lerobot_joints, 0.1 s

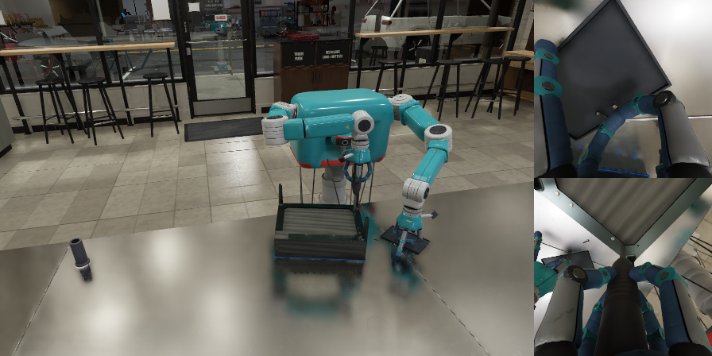R joints 93 38 -68 100 98 -94 -80, 422 -68 219, -1 1 -100, -95 32 1, 25, tips 0 -19 122, 18 0 122, 0 20 122, -19 0 122. L joints 86 19 -91 53 -84 72 94, 562 79 17, 0 0 -100, 71 70 0, 0, tips 0 5 110, 84 0 117, 0 -6 111, -83 0 118. Torso joints 387. Base. Camera 1484 -544 793, -89 12 -45, 15 99 -3
{"right_j1.pos": 93.3, "right_j2.pos": 38.2, "right_j3.pos": -67.7, "right_j4.pos": 100.0, "right_j5.pos": 98.2, "right_j6.pos": -94.4, "right_j7.pos": -79.6, "right_grip.pos": 20, "right_thumb_x.pos": 0.0, "right_thumb_y.pos": -19.0, "right_thumb_z.pos": 122.2, "right_index_x.pos": 18.3, "right_index_y.pos": 0.0, "right_index_z.pos": 121.9, "right_middle_x.pos": 0.0, "right_middle_y.pos": 19.5, "right_middle_z.pos": 122.0, "right_ring_x.pos": -19.3, "right_ring_y.pos": 0.0, "right_ring_z.pos": 121.9, "left_j1.pos": 85.6, "left_j2.pos": 19.4, "left_j3.pos": -90.8, "left_j4.pos": 53.0, "left_j5.pos": -84.0, "left_j6.pos": 71.7, "left_j7.pos": 94.0, "left_grip.pos": 0, "left_thumb_x.pos": 0.0, "left_thumb_y.pos": 5.0, "left_thumb_z.pos": 110.5, "left_index_x.pos": 84.4, "left_index_y.pos": 0.0, "left_index_z.pos": 117.4, "left_middle_x.pos": 0.0, "left_middle_y.pos": -5.9, "left_middle_z.pos": 110.6, "left_ring_x.pos": -83.4, "left_ring_y.pos": 0.0, "left_ring_z.pos": 118.5, "t1.pos": 387.3, "forward.pos": 0.0, "left.pos": 0.0, "turn_left.pos": 0.0}

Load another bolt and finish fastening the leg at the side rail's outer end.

{"right_j1.pos": 92.7, "right_j2.pos": 38.0, "right_j3.pos": -68.2, "right_j4.pos": 100.0, "right_j5.pos": 97.7, "right_j6.pos": -93.9, "right_j7.pos": -79.7, "right_grip.pos": 8, "right_thumb_x.pos": -1.0, "right_thumb_y.pos": 6.8, "right_thumb_z.pos": 105.4, "right_index_x.pos": -14.7, "right_index_y.pos": 4.0, "right_index_z.pos": 98.9, "right_middle_x.pos": -2.0, "right_middle_y.pos": -16.5, "right_middle_z.pos": 95.0, "right_ring_x.pos": 14.7, "right_ring_y.pos": 4.0, "right_ring_z.pos": 97.9, "left_j1.pos": 86.6, "left_j2.pos": 20.2, "left_j3.pos": -90.4, "left_j4.pos": 54.1, "left_j5.pos": -83.6, "left_j6.pos": 72.6, "left_j7.pos": 94.4, "left_grip.pos": 0, "left_thumb_x.pos": 0.0, "left_thumb_y.pos": 1.3, "left_thumb_z.pos": 107.9, "left_index_x.pos": 80.0, "left_index_y.pos": 0.0, "left_index_z.pos": 120.1, "left_middle_x.pos": 0.0, "left_middle_y.pos": 0.7, "left_middle_z.pos": 105.9, "left_ring_x.pos": -85.5, "left_ring_y.pos": 0.0, "left_ring_z.pos": 116.7, "t1.pos": 387.0, "forward.pos": 0.1, "left.pos": 0.0, "turn_left.pos": 0.0}
